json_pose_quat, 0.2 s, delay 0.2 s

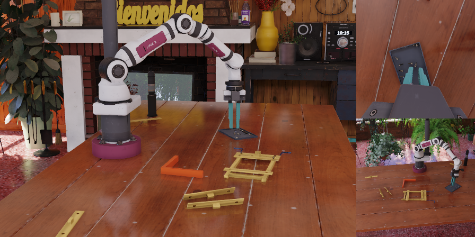R 381 298 38, 2 -12 -99, -98 -20 0, 14. Camera 556 -1611 514, -20 95 -23, 98 20 -1
{"arm": {"position": [0.381, 0.298, 0.038], "rotation": [0.039, 0.775, -0.629, 0.046], "gripper": 0.014}}

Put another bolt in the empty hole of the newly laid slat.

{"arm": {"position": [0.382, 0.298, 0.028], "rotation": [0.044, 0.762, -0.644, 0.052], "gripper": 0.011}}
